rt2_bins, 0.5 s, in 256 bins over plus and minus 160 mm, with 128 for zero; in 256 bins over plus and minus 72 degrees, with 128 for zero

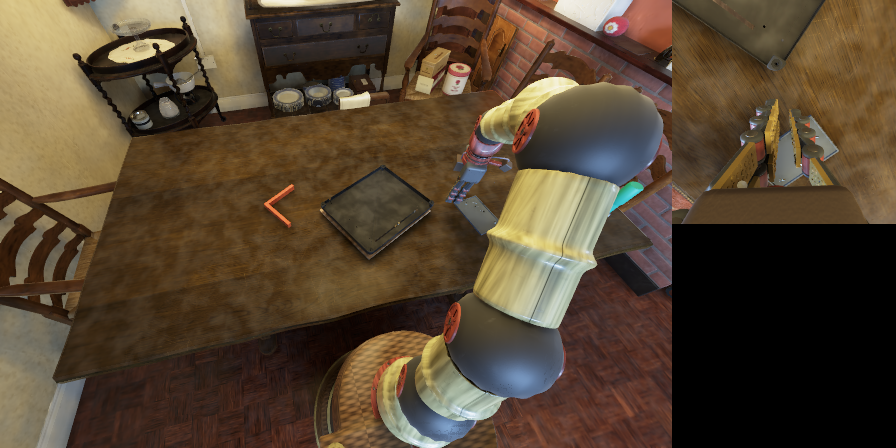R 527 -333 858, 8 -5 -100, 89 -44 9, 12. Base. Camera 47 172 1528, 56 -13 -82, -22 -97 0

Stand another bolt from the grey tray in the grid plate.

0 135 88 119 130 134 191 232 128 128 128
